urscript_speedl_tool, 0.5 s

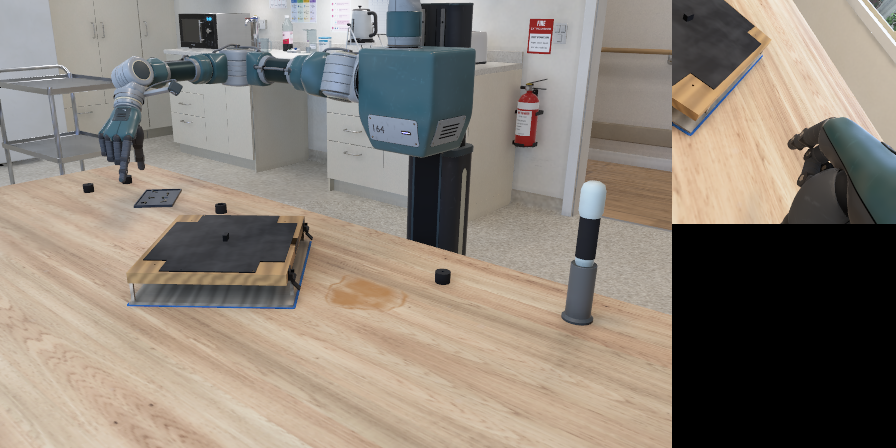R -447 335 1345, 0 100 -2, -5 -2 -100, 72, tips 15 -13 123, 15 105 124, 6 44 74, -10 40 66, -22 39 60. Base. Camera 472, 0 32 95, 100 1 0

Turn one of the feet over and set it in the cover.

speedl(in_tool([0.000, 0.000, 0.000, 0.00, 0.00, 0.00]), a=5)
rq_move(64)
set_thumb([0.000, 0.000, 0.000])
set_index([0.000, 0.000, 0.000])
set_middle([0.000, 0.000, 0.000])
set_ring([0.000, 0.000, 0.000])
set_little([0.000, 0.000, 0.000])
set_base([0.001, -0.210, -0.003])
